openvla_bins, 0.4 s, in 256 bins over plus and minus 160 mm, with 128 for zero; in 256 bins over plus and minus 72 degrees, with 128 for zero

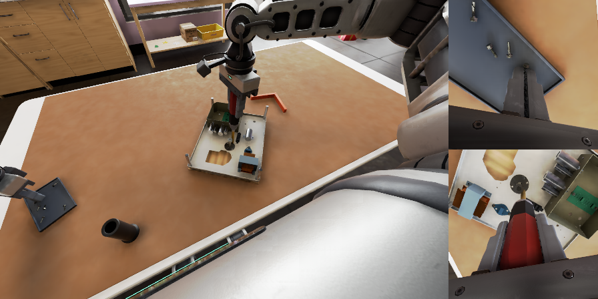R 33 -119 463, -1 59 81, -50 -70 51, 31. L -578 147 480, 0 59 81, -99 -11 8, 2. Base. Head -25 54. Camera 1250, 0 -59 -81

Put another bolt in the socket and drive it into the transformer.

128 134 134 128 128 128 1 137 115 113 129 143 140 1 128 128 128 128 128
